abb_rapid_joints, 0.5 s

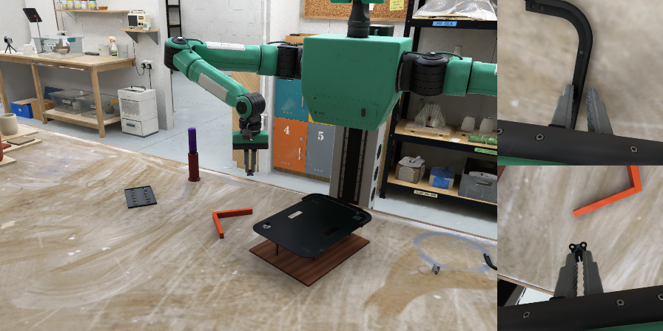R joints 100 48 -116 128 -96 72 45, 437 -194 147, 0 0 -100, 56 -83 0, 8. L joints 77 93 -111 99 -96 56 110, 376 631 15, 0 0 -100, 98 21 0, 17. Torso joints 637. Base. Camera 1474 408 650, -80 -47 -38, -51 86 1
T_ROB_R: MoveAbsJ [99.6,48.1,-115.5,127.6,-96.2,71.6,44.8], vmax, fine, tool0;
T_ROB_R: g_MoveTo 8.2;
T_ROB_L: MoveAbsJ [76.9,92.8,-110.8,99.1,-95.5,56.2,110.1], vmax, fine, tool0;
T_ROB_L: g_MoveTo 17.2;
Set_torso [637.0];
Set_base [0.0,0.0,0.0];

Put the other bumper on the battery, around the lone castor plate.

T_ROB_R: MoveAbsJ [96.6,30.5,-109.0,124.7,-94.3,74.1,84.2], vmax, fine, tool0;
T_ROB_L: MoveAbsJ [79.8,93.2,-112.9,99.4,-95.6,57.1,110.0], vmax, fine, tool0;
T_ROB_L: g_MoveTo 6.2;
Set_torso [633.4];
